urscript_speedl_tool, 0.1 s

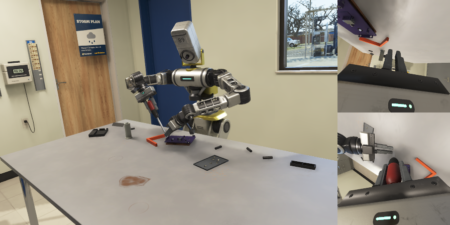R -114 312 1436, 38 87 -31, -87 45 21, 30. L -44 442 1375, -58 67 47, -63 0 -78, 10. Base. Camera 549, -2 23 97, 100 9 0

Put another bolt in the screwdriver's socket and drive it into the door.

speedl(in_tool([-0.098, -0.021, -0.016, -0.34, -0.17, 0.01]), a=5) # right
rq_move(208) # right
speedl(in_tool([0.064, 0.012, -0.077, 0.06, 0.18, 0.39]), a=5) # left
rq_move(232) # left
set_base([0.000, 0.000, 0.00])
